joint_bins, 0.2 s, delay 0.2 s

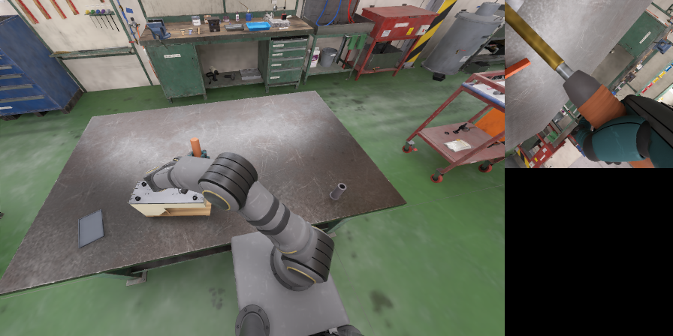R joints -51 41 2 87 -75 83 33, 471 216 1043, 20 -96 -19, 94 24 -24, 0, tips 30 55 86, 17 30 60, 4 29 59. Torso joints 586. Base. Camera 12 146 1549, 58 -12 -81, -20 -98 0

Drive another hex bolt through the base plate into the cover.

128 128 128 128 128 128 128 0 128 128 128 128 128 128 128 128 128 128 128 128 128
